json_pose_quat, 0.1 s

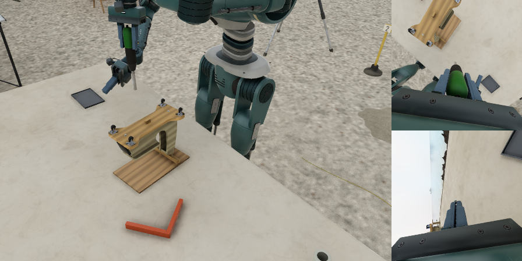R 459 -239 119, 88 32 -35, -20 -43 -88, 2. L 421 -58 360, 11 8 -99, 57 -82 -1, 34. Base. Camera 899 927 800, -49 -64 -60, -79 61 0
{"right": {"position": [0.459, -0.239, 0.119], "rotation": [0.406, -0.744, 0.350, -0.399], "gripper": 0.002}, "left": {"position": [0.421, -0.058, 0.360], "rotation": [0.023, -0.953, -0.296, -0.062], "gripper": 0.034}, "base": [0.000, 0.000, 0.000]}

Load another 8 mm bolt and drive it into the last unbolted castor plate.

{"right": {"position": [0.452, -0.212, 0.126], "rotation": [0.411, -0.785, 0.182, -0.426], "gripper": 0.000}, "left": {"position": [0.421, -0.058, 0.361], "rotation": [0.023, -0.953, -0.296, -0.063], "gripper": 0.000}}
